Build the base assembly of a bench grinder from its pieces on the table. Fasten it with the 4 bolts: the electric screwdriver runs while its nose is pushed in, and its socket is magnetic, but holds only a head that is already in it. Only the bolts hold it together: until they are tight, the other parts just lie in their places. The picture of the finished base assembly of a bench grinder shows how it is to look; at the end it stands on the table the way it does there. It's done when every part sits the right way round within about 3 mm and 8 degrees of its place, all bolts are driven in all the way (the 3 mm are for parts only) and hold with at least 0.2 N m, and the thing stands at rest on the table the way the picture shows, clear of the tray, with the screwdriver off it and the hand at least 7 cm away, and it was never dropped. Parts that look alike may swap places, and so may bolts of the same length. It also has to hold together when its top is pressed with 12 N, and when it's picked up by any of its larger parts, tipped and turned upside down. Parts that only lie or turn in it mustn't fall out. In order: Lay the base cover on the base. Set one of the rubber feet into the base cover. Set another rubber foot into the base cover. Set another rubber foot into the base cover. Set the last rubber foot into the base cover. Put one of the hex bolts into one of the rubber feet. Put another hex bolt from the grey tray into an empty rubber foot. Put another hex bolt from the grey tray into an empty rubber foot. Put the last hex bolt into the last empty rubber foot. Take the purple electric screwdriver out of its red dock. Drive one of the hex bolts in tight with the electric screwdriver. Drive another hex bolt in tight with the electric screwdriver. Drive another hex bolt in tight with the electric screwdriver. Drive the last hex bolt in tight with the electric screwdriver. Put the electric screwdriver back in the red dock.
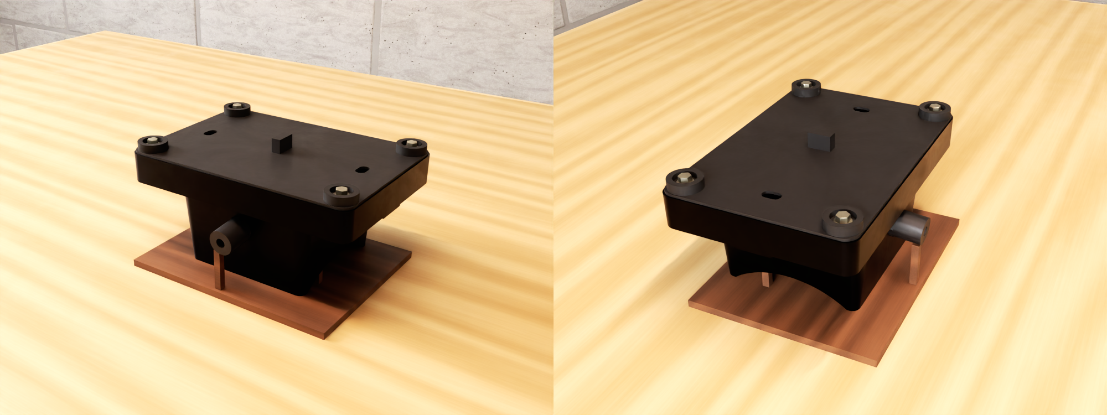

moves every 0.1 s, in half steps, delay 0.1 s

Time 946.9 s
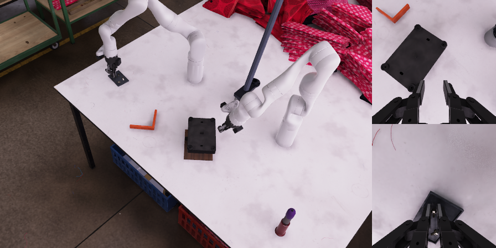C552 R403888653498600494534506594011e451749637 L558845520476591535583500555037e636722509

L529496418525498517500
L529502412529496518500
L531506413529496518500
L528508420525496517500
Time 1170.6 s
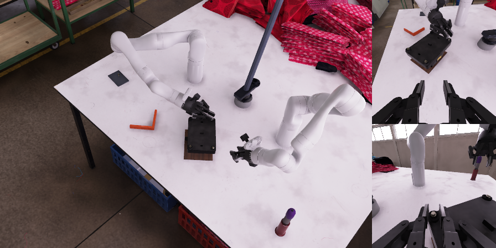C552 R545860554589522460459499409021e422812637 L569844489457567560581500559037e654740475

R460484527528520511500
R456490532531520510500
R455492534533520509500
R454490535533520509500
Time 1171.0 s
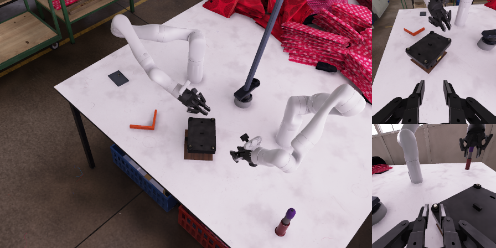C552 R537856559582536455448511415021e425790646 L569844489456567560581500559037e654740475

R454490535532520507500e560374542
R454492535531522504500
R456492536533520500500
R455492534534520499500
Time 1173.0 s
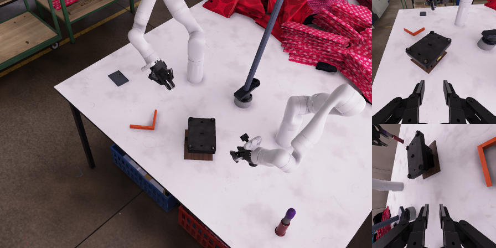C552 R490851595555570455429568518021e474730667 L569844489456567560581500559037e654740475

R455506534508538511500
R453506533509538509500
R453508533509536509500
R455510534509536509500
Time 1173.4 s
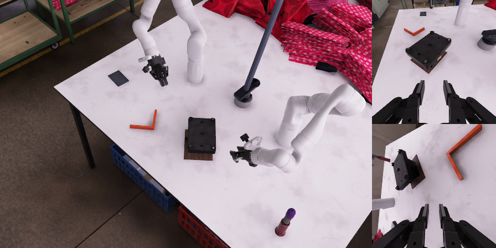C552 R481852602536576446432561540021e486725671 L569844489456567560581500559037e654740475

R455512534509538509500
R455512534510538507503
R452512535513538506500
R453510533513538506500
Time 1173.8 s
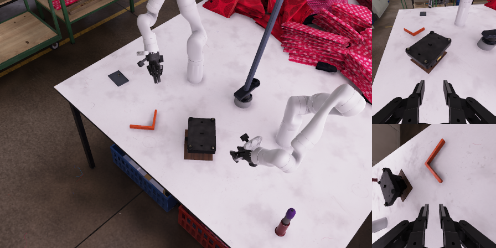C552 R472854609517581444443554561021e494722671 L569844489456567560581500559037e654740475

R453512533513538506495
R454512535513536504500
R454512535512536503500
R454510535512538503500
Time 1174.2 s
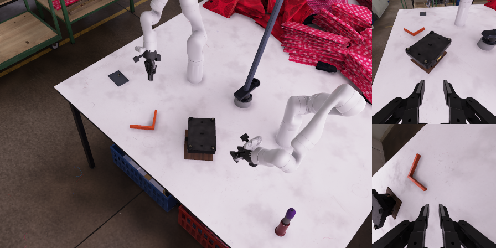C552 R462857616500586449460547579019e500720668 L569844489457567560581500559037e654740475

R457510535513538502500
R457510535513538500500
R456512536513538500500
R456512536513536500500
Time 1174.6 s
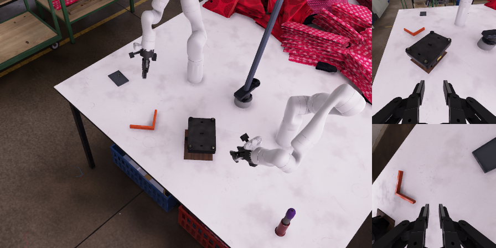C552 R452859623486590458483539590019e502719666 L569844489457567560581500559037e654740475

R457510535514536498500
R457510535514538498500e490500457
R454512535512538497500e486502447
R454512535513538495500
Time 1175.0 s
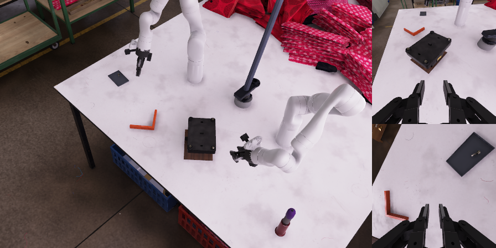C552 R443862631478593472509531595019e500719661 L569844489457567560581500559037e654740475

R456512536514538494500e474508439
R453512537514540494500e472510429
R455514538512538493500
R459512534510534494500
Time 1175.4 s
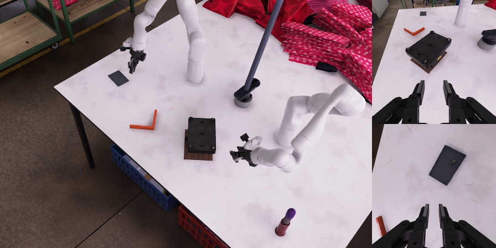C552 R434864638476596485535523591019e495721649 L569844489457567560581500559037e654740475

R460514532511534492500
R459514534511536492500
R458514535510538489500
R458512537508538488500
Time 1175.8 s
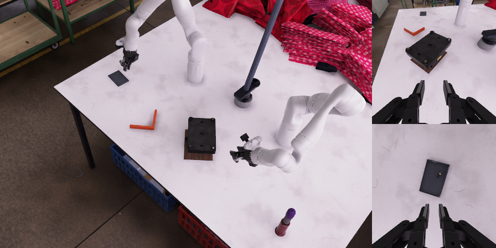C552 R425866645479598498558514580019e487725638 L569844489457567560581500559037e654740475

R457512535507538490500
R458512535507536490500e446542447
R459514534506536487500
R459514534506538487500
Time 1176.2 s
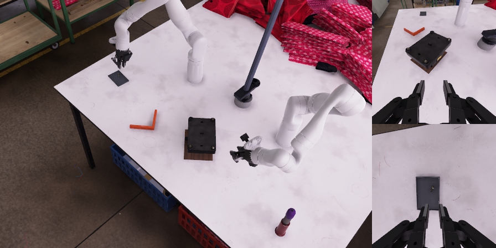C552 R416869652487599507579506562019e477732628 L569844489457567560581500559037e654740475

R466522528503538488500
R476530522502536487500
R487534514501530489500
R494530504501524494500
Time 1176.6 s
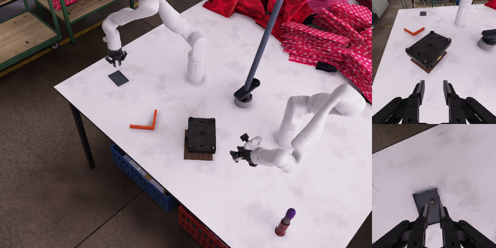C552 R409873658499599512592496538019e464743621 L569844489457567560581500559037e654740475

R499520502502514496500
R499508502501506498500
R498500499
hold
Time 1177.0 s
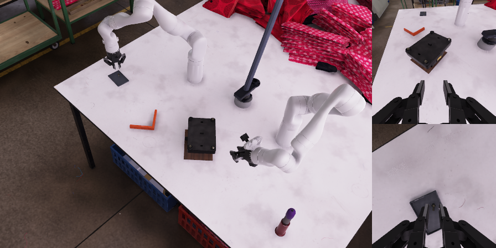C552 R409877659504599512596493527019e458748619 L569844489457567560581500559037e654740475

hold
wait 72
R500500500500500500503
R501508498500500500503
R503520493500498500496
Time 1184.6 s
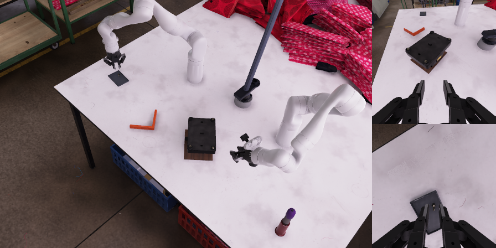C552 R408877659504599512596493527019e458748619 L569844489457567560581500559037e654740475

R507532490
R504534491
R502530492
R501524498
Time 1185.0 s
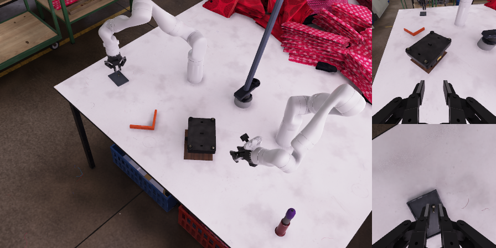C552 R409883657504599512596493528015e457751618 L569844489457567560581500559037e654740475

R502518501
R501516503
R500510500
R502508501
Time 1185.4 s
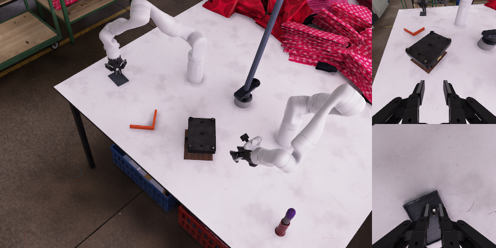C552 R409887657504599512596493528015e455753618 L569844489457567560581500559037e654740475

R500502500
hold
R499500502500500500491
hold
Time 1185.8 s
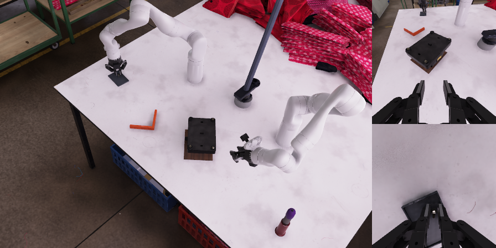C552 R410888657504599512596493528015e454753618 L569844489457567560581500559037e654740475

R500500500
hold
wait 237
R500498500
R501486498
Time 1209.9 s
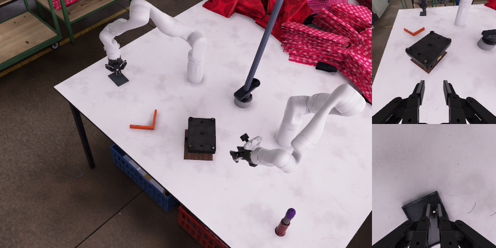C552 R410888657504599512596493528011e454753618 L569844489457567560581500559037e654740475

R500472496
R506460487499494502500
R514456480500486504500
R519460474498476508500
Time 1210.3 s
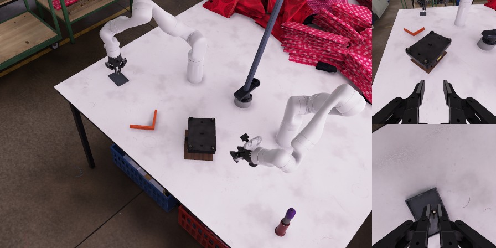C552 R411882656503599512595494531011e457750618 L569844489457567560581500559037e654740475

R525472472498468513500
R530482470496464513500
R532482467496464513500
R531482468494464513500
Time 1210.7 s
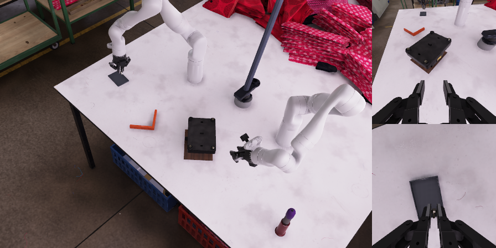C552 R416876650492599509586502551011e469739621 L569844489457567560581500559037e654740475

R532484467494462513500
R534484467492464512500
R534482466490464511500
R534484466490464511500
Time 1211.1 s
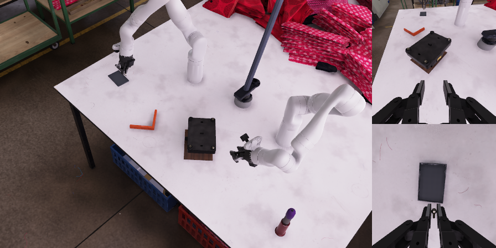C552 R423873643482598501569512572011e479730629 L569844489456567560581500559037e654740475

R534484467488464510500
R534484467488464510500
R532484471489466508500
R530486470488468507500
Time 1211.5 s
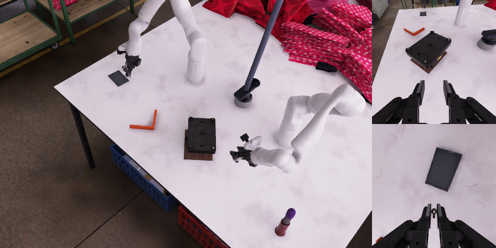C552 R430870636476596489546522586011e486724643 L569844489456567560581500559037e654740475

R527486471488470506500
R527486471487470505500
R530486470487468505500e512496562
R530486470487468505500e508500566
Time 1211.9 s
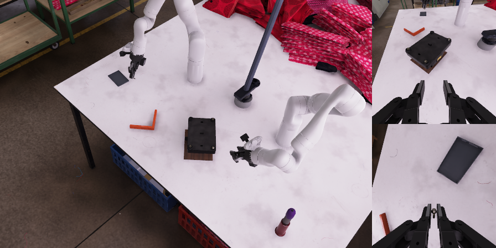C552 R436867630476594476525530592011e490722654 L569844489456567560581500559037e654740475

R531484468488466503500
R532484467486466502500
R534484466484464501500
R537484465484464501500
